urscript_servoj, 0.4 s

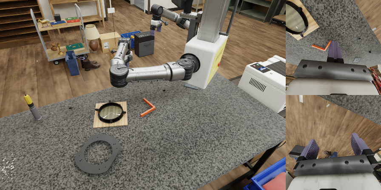R joints 93 39 -65 108 101 -114 72, 468 -178 377, 0 0 -100, 0 100 0, 94. L joints 92 51 -84 115 95 -96 64, 470 230 259, 0 0 -100, 0 -100 0, 0. Torso joints 282. Base. Camera -250 1110 942, 42 -64 -65, -84 -55 0
servoj([1.6222, 0.6789, -1.1379, 1.8859, 1.7668, -1.9981, 1.2582]) # right
rq_move(0) # right
servoj([1.6106, 0.8929, -1.4688, 1.9995, 1.6512, -1.6828, 1.1123]) # left
rq_move(255) # left
set_torso([0.282])
set_base([0.000, 0.000, 0.0000])

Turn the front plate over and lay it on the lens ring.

servoj([1.6221, 0.6778, -1.1379, 1.8864, 1.7663, -1.9970, 1.2593]) # right
servoj([1.6111, 0.8939, -1.4690, 1.9986, 1.6517, -1.6844, 1.1101]) # left
set_base([0.012, -0.007, 0.1662])
